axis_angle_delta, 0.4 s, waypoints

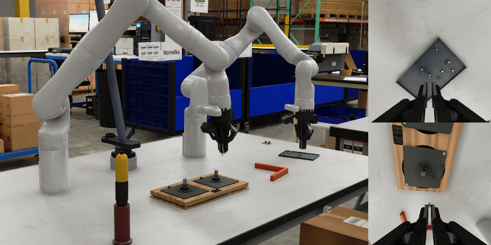R 394 113 895, -7 23 -97, -99 -11 5, 5. L 370 656 816, 0 -1 -100, -86 51 -1, 8. Camera 1469 -1156 1275, -69 70 -18, 71 71 1

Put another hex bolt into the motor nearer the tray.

right position: -0.4 -2.1 -1.0; rotation: -0.10 -0.22 0.97 32.8; gripper: 0.0
left position: 0.1 0.1 -1.3; rotation: 0.93 -0.37 0.09 0.4; gripper: 0.9
